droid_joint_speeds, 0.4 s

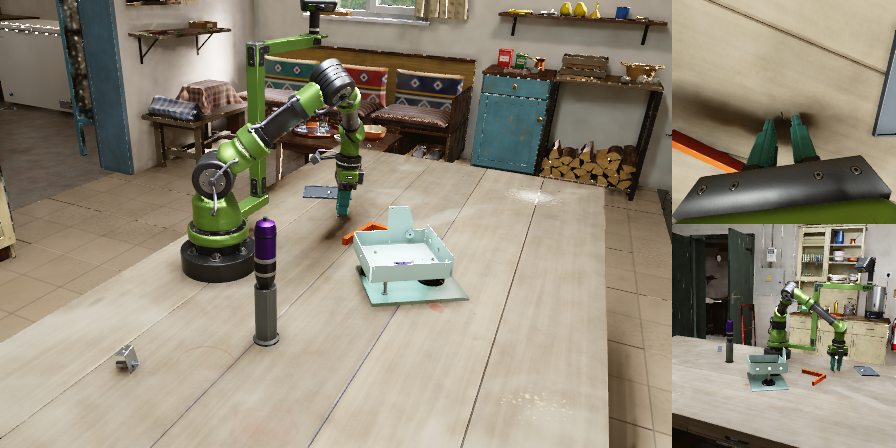R joints -28 49 56 105 -62 66 56, 134 383 788, -7 -4 -100, -51 86 0, 23. Camera 668 -895 1361, -36 84 -41, 91 41 4

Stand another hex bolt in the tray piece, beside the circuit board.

[-0.02, 0.51, -0.01, -0.76, 0.29, 1.06, -1.03, 0.71]
